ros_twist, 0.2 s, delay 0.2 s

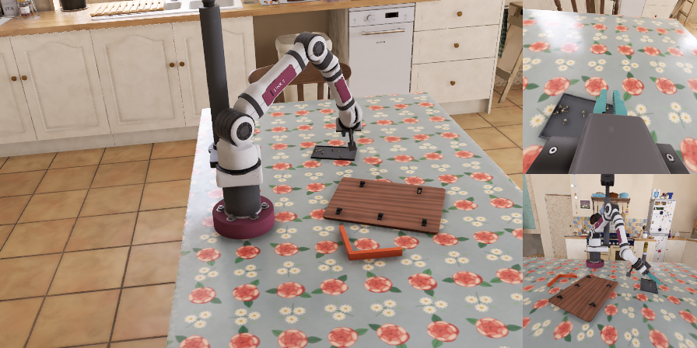R 366 426 60, 11 79 -61, 99 -13 1, 11. Camera 45 -1306 819, 1 89 -46, 100 -4 -7

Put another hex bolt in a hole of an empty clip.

twist: {linear: {x: -0.001, y: -0.007, z: -0.019}, angular: {x: 0.00, y: 0.00, z: 0.00}}
gripper: {position: 0.011}
